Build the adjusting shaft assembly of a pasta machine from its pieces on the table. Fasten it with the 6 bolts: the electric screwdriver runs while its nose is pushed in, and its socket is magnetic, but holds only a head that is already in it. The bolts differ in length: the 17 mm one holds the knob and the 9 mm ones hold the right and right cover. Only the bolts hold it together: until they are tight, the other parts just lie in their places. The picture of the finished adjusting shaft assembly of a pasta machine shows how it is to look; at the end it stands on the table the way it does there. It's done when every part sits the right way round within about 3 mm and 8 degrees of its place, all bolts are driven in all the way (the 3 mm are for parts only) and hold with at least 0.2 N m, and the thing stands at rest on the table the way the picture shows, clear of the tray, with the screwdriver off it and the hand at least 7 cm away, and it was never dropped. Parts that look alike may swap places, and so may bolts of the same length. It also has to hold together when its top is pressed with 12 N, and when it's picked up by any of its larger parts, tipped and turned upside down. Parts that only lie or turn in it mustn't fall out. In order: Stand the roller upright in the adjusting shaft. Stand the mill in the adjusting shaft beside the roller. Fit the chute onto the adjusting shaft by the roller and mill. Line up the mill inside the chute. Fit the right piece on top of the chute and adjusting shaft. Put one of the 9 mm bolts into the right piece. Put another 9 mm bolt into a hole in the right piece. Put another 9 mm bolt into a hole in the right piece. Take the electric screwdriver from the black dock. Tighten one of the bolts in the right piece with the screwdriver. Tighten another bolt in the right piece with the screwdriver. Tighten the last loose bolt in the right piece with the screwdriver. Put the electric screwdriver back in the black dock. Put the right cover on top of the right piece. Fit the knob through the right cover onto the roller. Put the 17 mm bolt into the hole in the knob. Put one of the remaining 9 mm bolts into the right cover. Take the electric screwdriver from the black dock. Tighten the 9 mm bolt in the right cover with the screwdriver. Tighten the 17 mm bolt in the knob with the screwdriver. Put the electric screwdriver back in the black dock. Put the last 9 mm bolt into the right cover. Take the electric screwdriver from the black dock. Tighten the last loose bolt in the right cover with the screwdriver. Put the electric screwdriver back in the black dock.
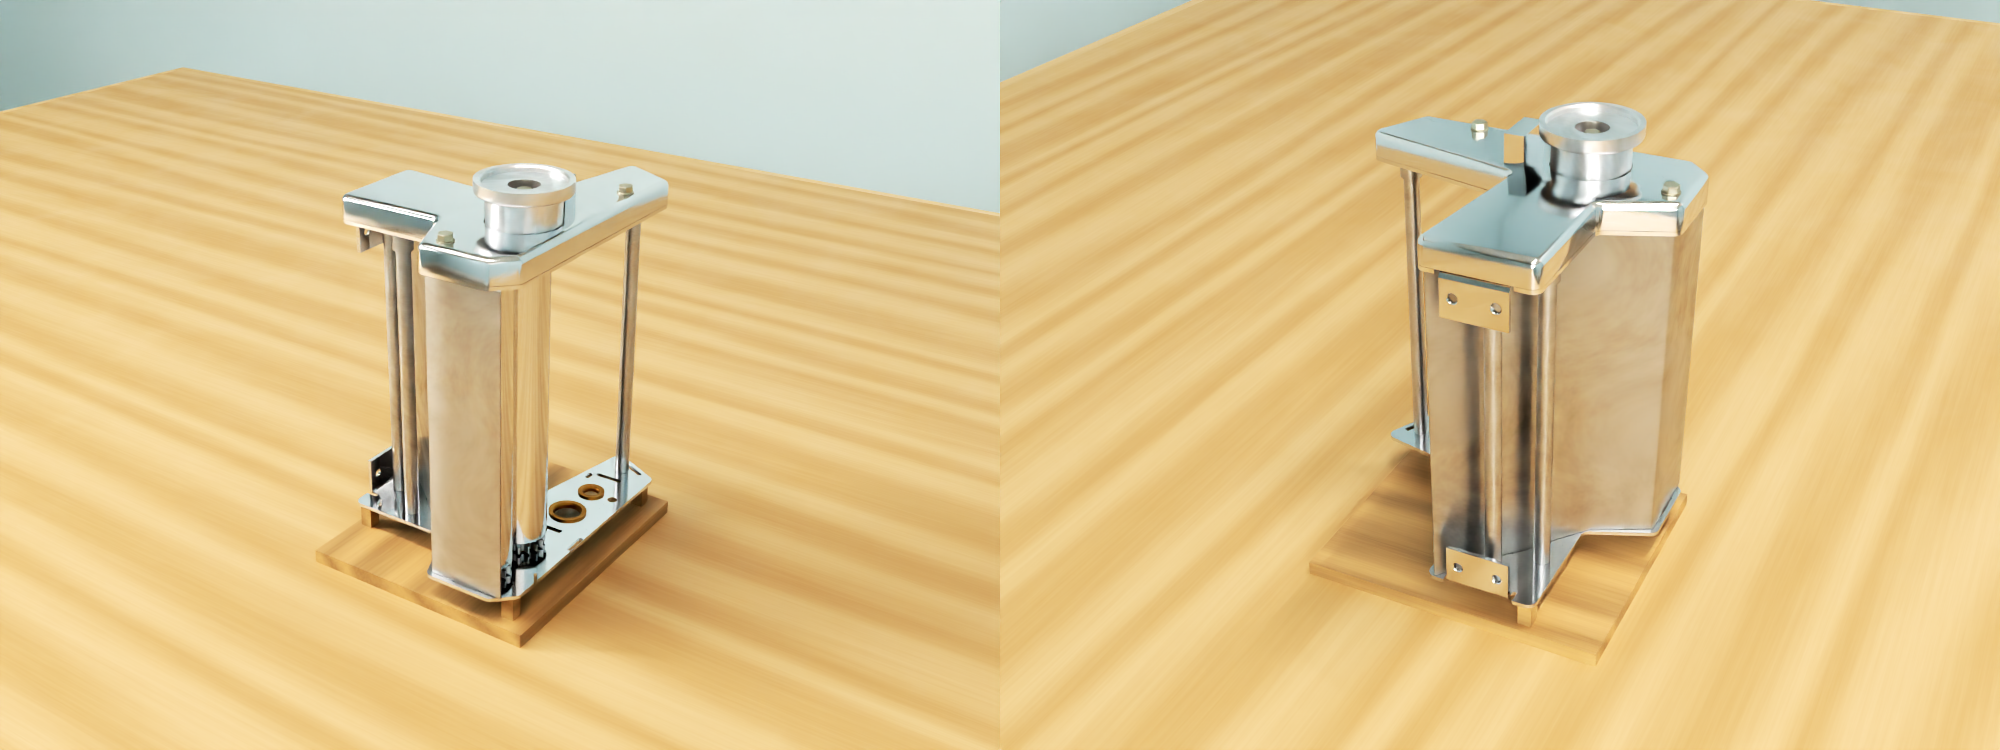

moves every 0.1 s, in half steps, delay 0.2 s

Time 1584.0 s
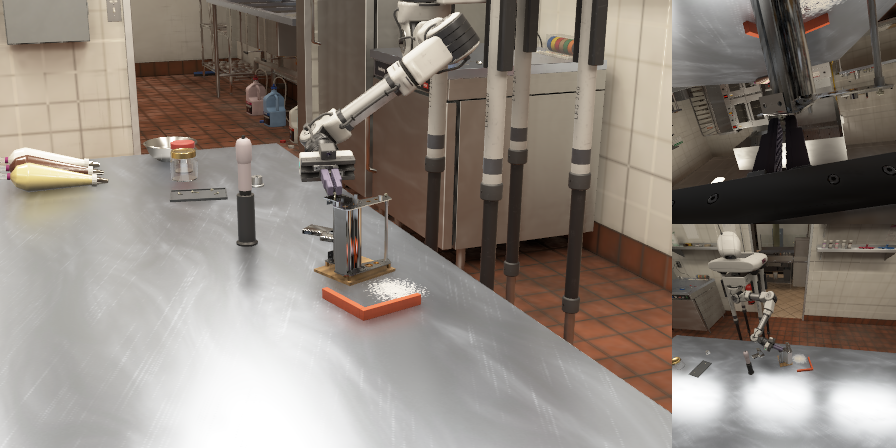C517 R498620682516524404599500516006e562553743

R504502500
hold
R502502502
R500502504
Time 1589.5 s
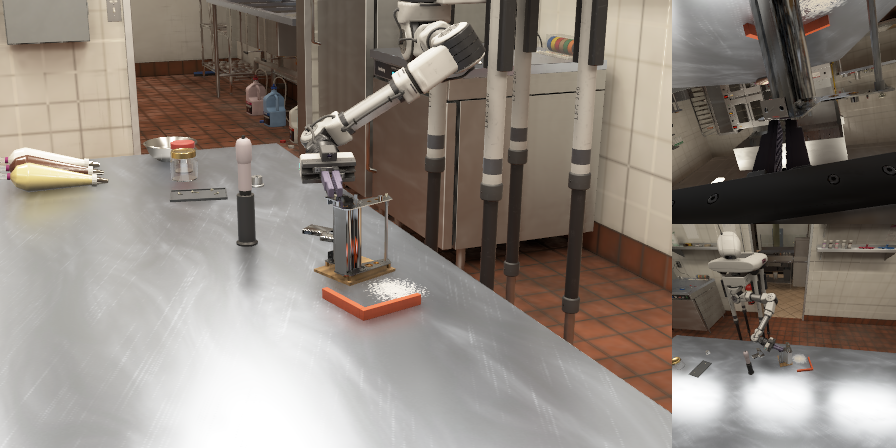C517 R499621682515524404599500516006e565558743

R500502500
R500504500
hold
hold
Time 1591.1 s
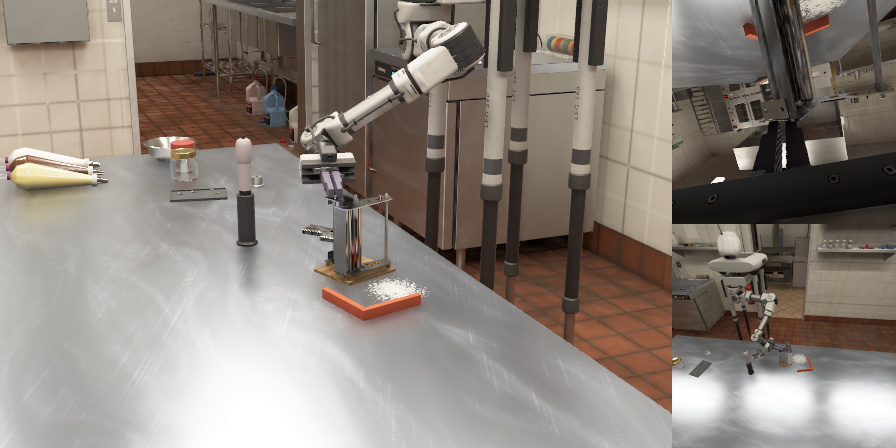C517 R499621682515523404599500516006e565558743

hold
hold
hold
hold
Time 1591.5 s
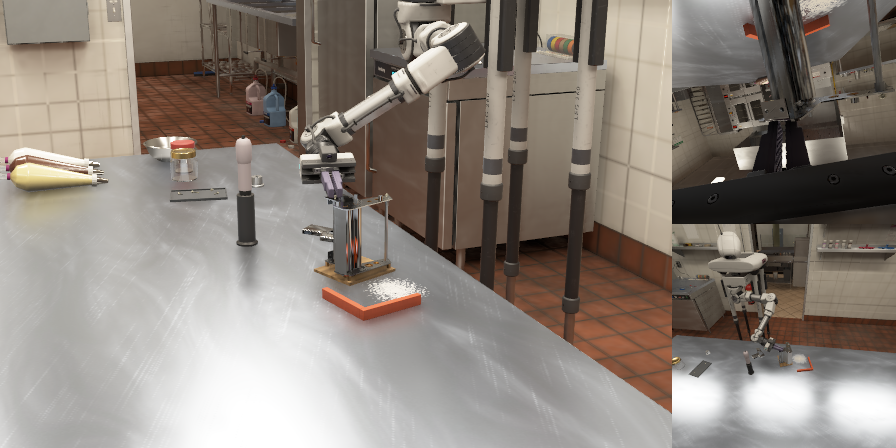C517 R499621682515523404599500516006e565558743

hold
hold
R500502502
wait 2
R498502502
hold
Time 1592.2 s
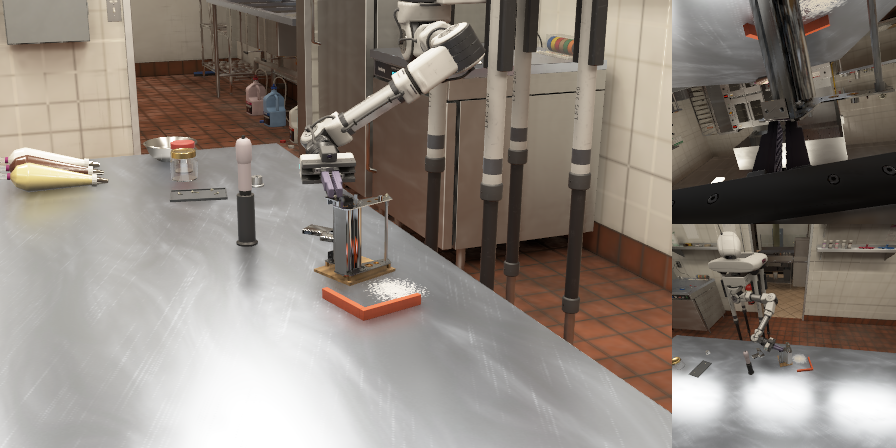C517 R499621682515523404599500516006e565558743

R498502500
R498502498
hold
R500502498
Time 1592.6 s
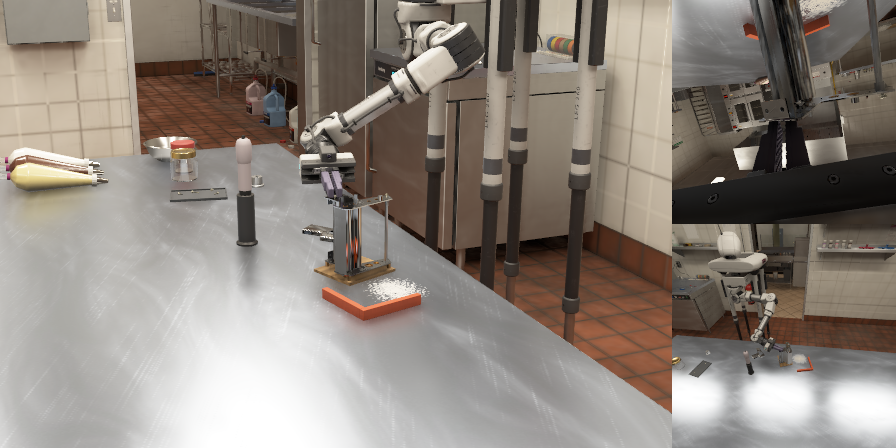C517 R498621682516523404599500516006e565558743

R502502500
R504502502
hold
R502502504
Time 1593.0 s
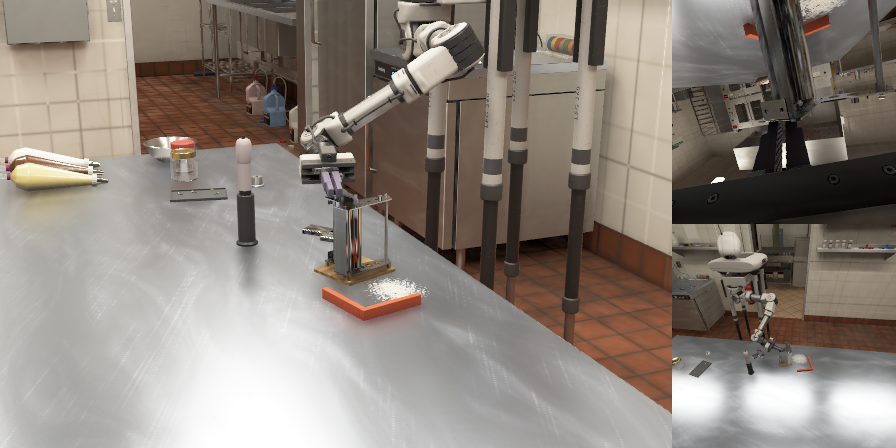C517 R498621682515523404599500516006e565558743

R500502504
R498502502
R496502502
R496502500
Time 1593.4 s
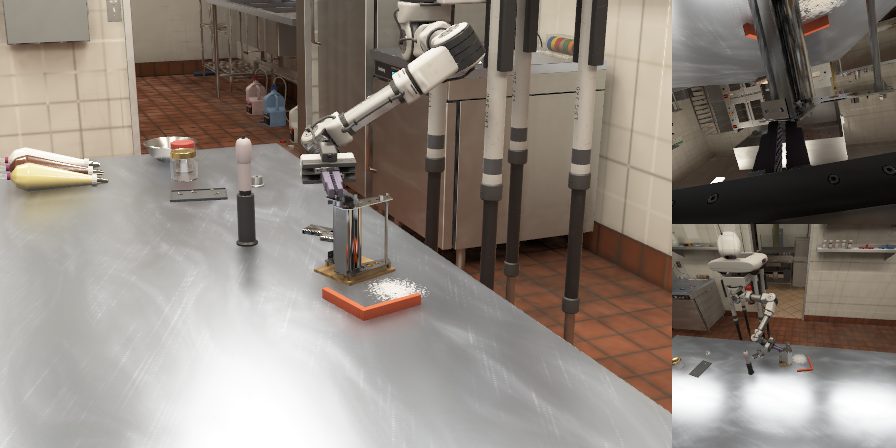C517 R499621682515523404599500516006e565558743

R498502500
hold
R500502500
hold
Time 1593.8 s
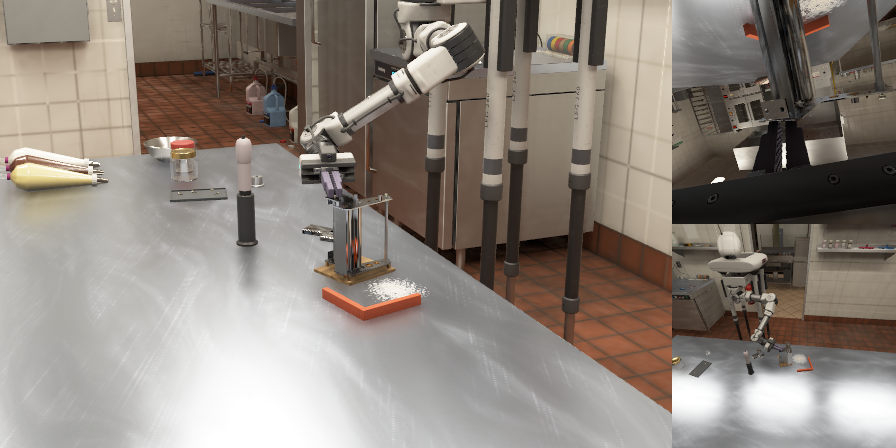C517 R498621682516523404599500516006e565558743

hold
hold
hold
hold
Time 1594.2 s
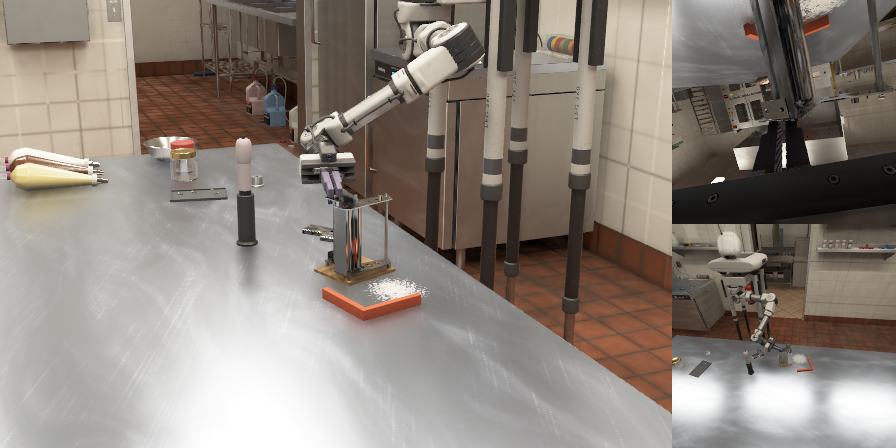C517 R498621682515523404599500516006e565558743

hold
hold
hold
hold
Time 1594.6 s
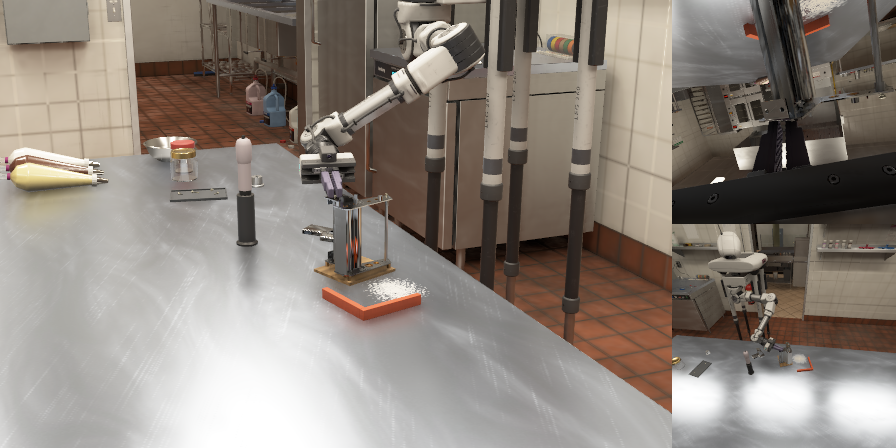C517 R498621682515523404599500516006e565558743

hold
hold
hold
hold
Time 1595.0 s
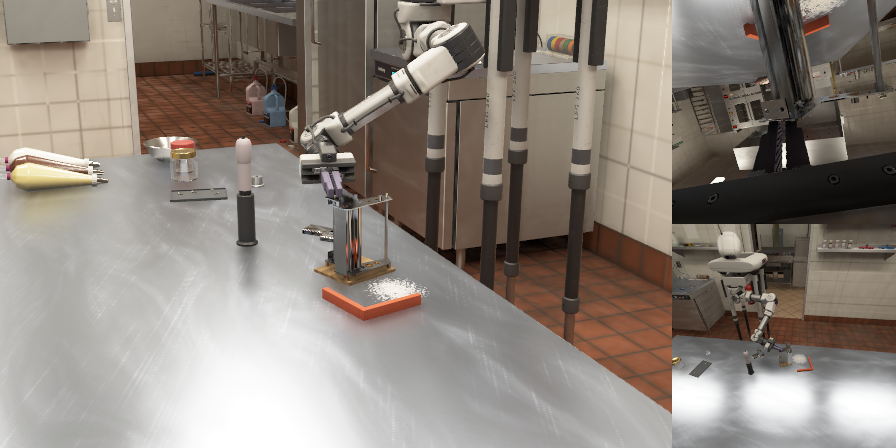C517 R498621682515523404599500516006e565558743

hold
R502500500
hold
R500502502
hold
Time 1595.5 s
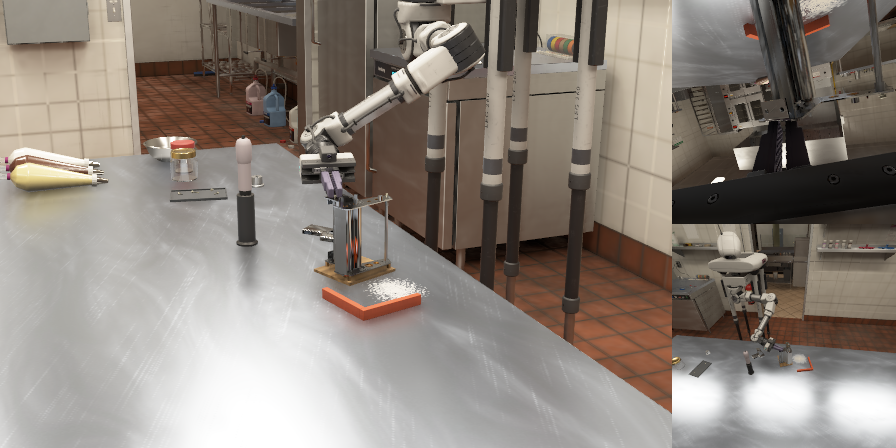C517 R499621682515524404599500516006e565558743

hold
R498502502
hold
R496502500
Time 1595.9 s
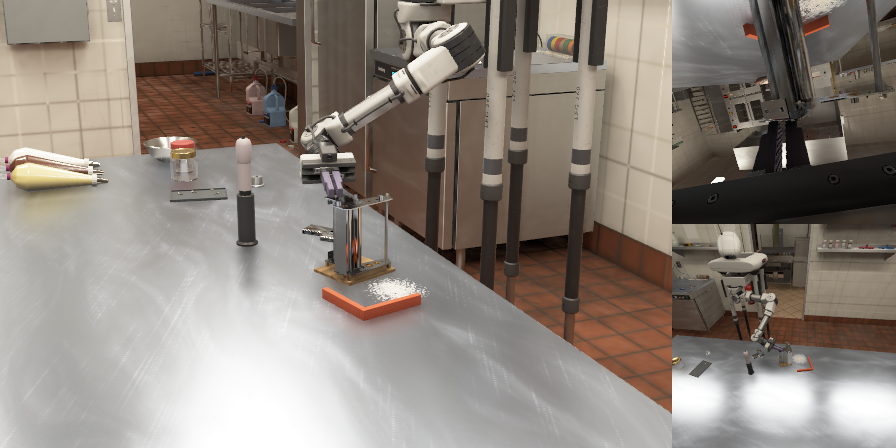C517 R499621682515523404599500516006e565558743

R496502498
R498502496
R502502498
R504502500
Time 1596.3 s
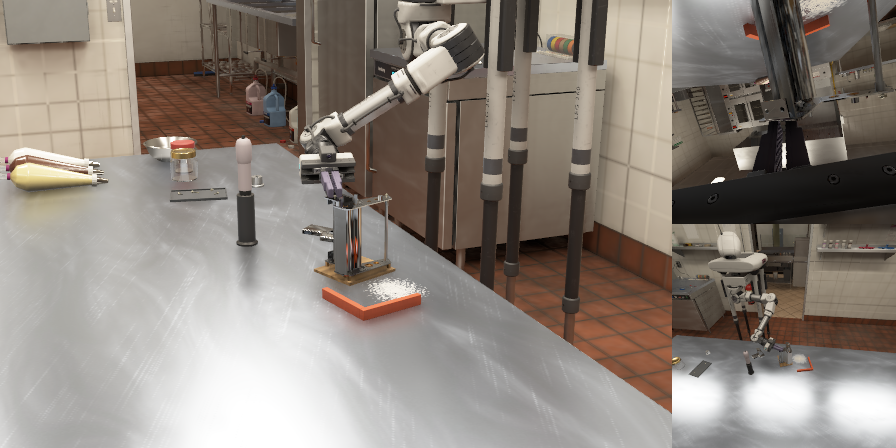C517 R498621682516523404599500516006e565558743

R504502502
R502500504
hold
R500502506
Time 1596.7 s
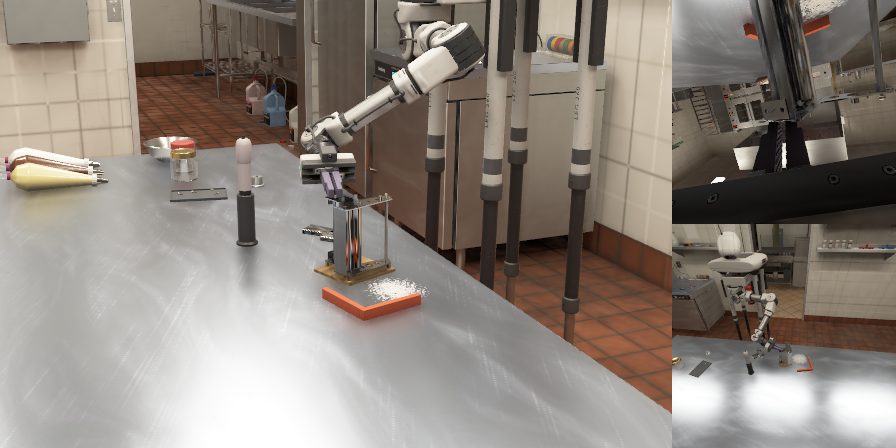C517 R499621682515523404599500516006e565558743

R498502506
R496502504
hold
R496502500
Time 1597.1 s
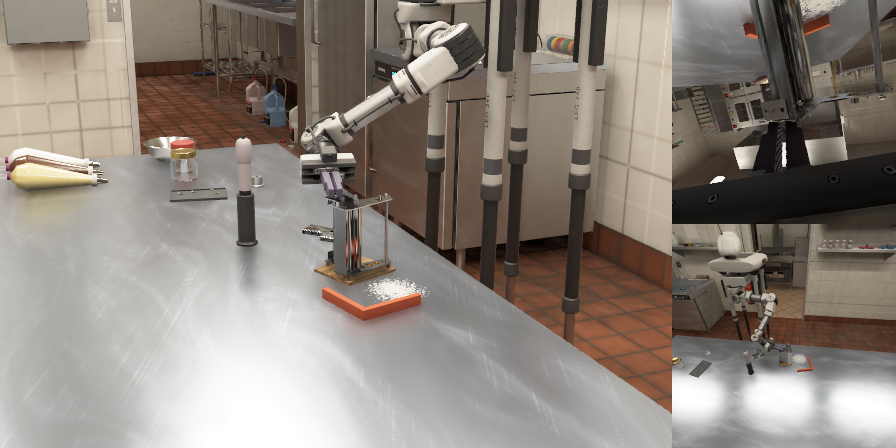C517 R499621682515523404599500516006e565558743

R498502498
R500502498
R502502500
hold
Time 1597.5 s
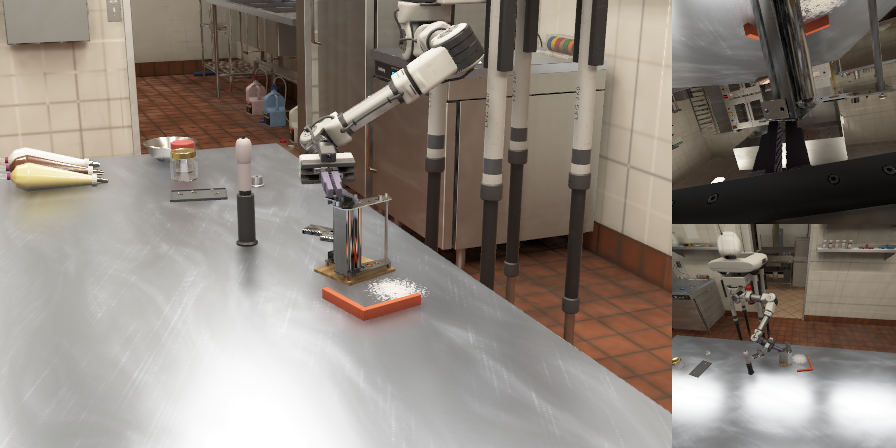C517 R498621682516523404599500516006e565558743

hold
hold
hold
hold
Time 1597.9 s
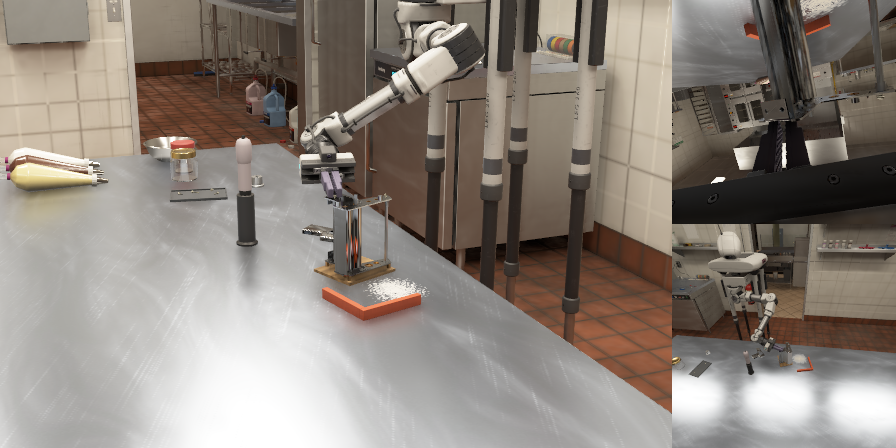C517 R498621682515523404599500516006e565558743

Re496492500
hold
hold
hold
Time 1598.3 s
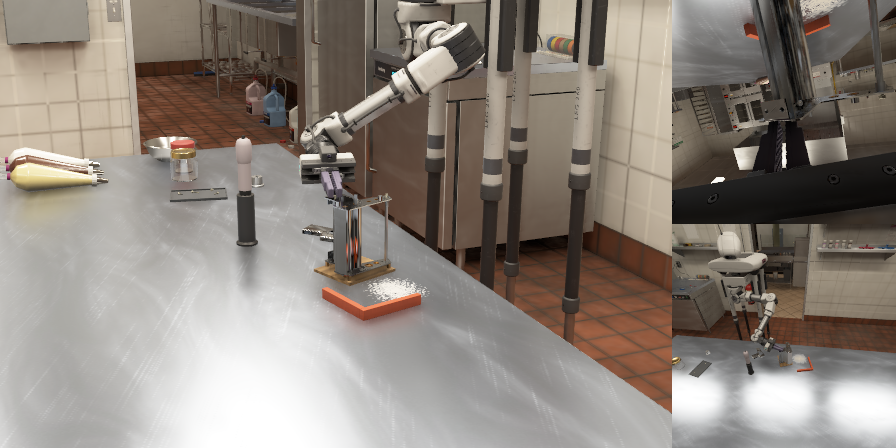C517 R498621682515524404599500516006e565557743

hold
hold
hold
hold
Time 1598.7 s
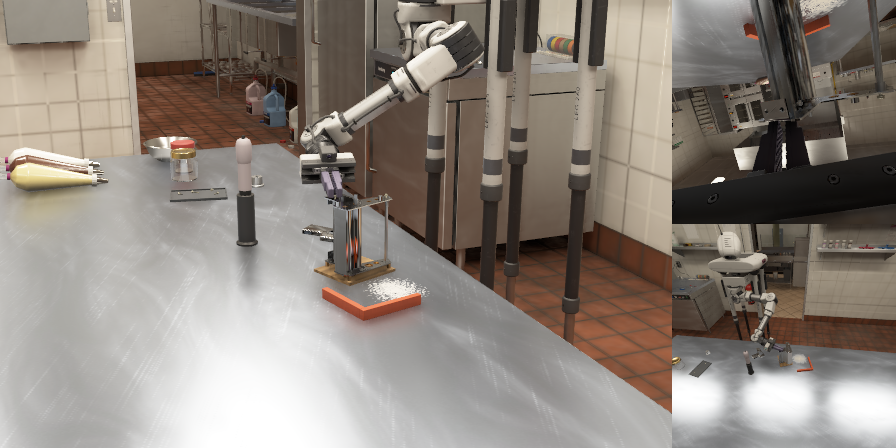C517 R498621682515524404599500516006e565557743

hold
hold
hold
hold
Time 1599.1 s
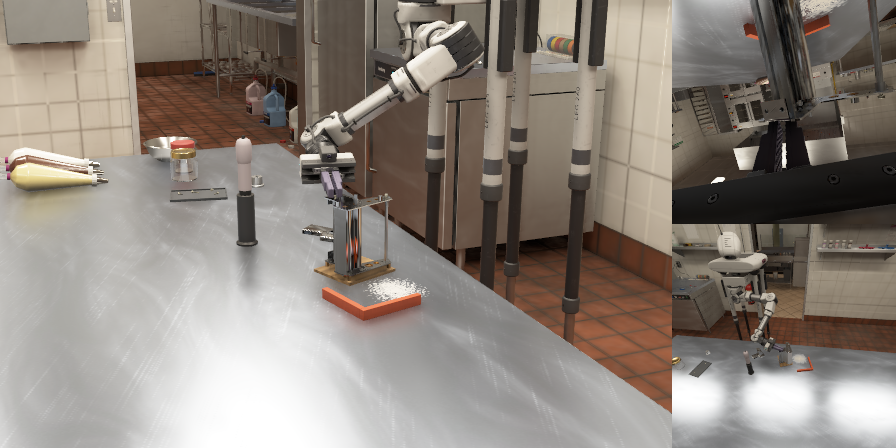C517 R498621682515524404599500516006e565557743

R500500500
hold
hold
hold
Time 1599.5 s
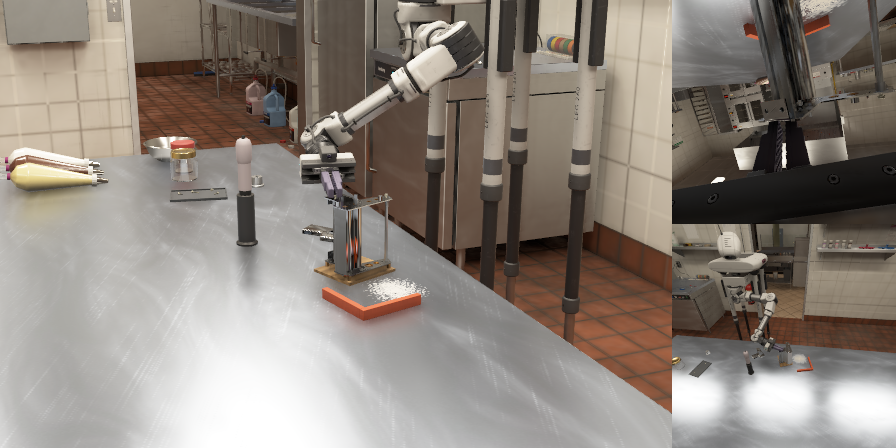C517 R498621682515524404599500516006e565557743

hold
hold
hold
hold
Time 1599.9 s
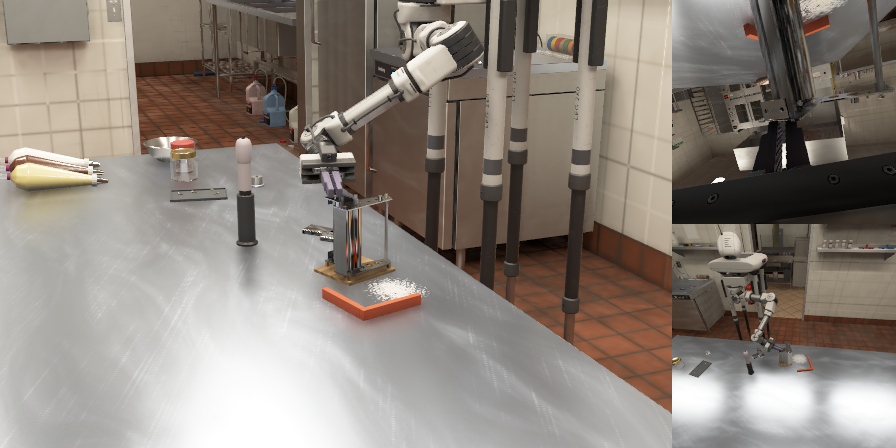C517 R498621682515524404599500516006e565557743

hold
hold
hold
hold
hold
R500502500
hold
hold
R500504500
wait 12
R500504500502500500514
R500504500502500500504
hold
hold
hold
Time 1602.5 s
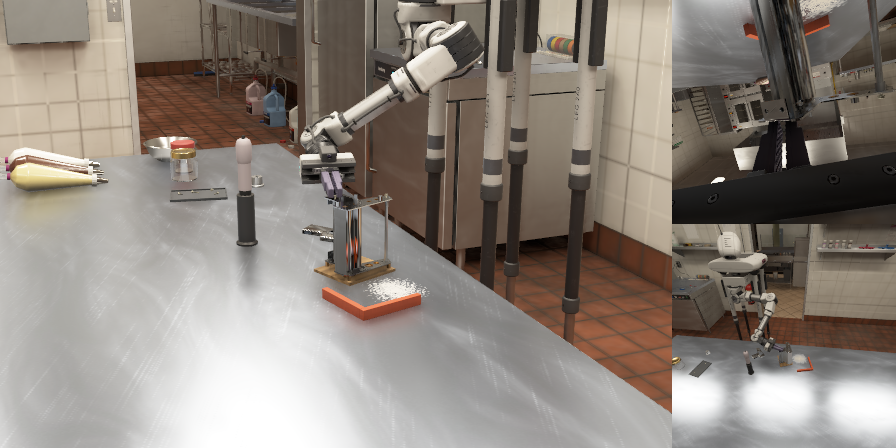C517 R498621682516524404599500516006e565557743

hold
hold
hold
hold
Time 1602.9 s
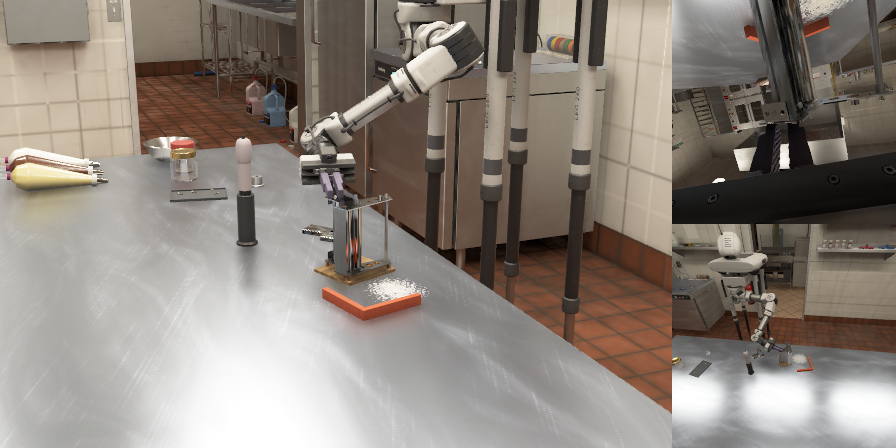C517 R498621682515524404599500516010e565557743

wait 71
R498490508e492480500
R495480518e482460503
R481488541504502500500
R466506565510502500500
R457514579514504500500e468500497
